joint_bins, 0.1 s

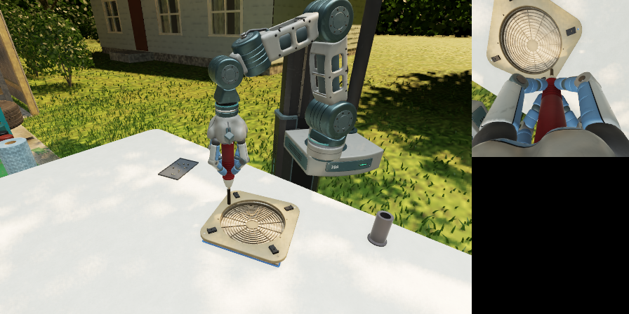R joints 32 46 7 112 2 63 61, 261 -409 163, -2 2 -100, -78 -63 1, 26, tips 0 -20 156, 24 0 156, 0 25 156, -22 0 157. Torso joints 522. Base. Camera 879 -498 523, -87 15 -47, 17 98 0

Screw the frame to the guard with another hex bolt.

128 128 128 128 128 128 128 18 128 128 128 128 128 128 128 128 128 128 128 128 128 128 128 128
